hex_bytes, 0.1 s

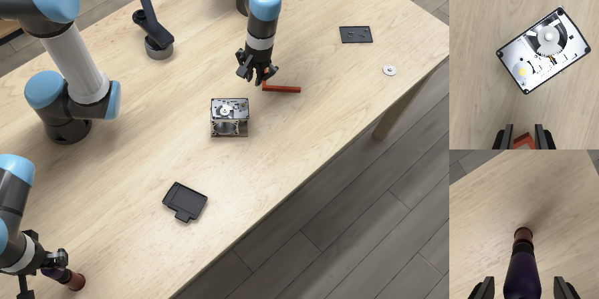R -409 949 184, 0 100 1, -98 0 -19, 58. L 88 975 740, -4 100 -5, -83 0 55, 21. Camera 1163, 0 89 46, 100 0 0

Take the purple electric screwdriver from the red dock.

7FF7FD85D80080080152B6FC7A57E67FD7FA833C00
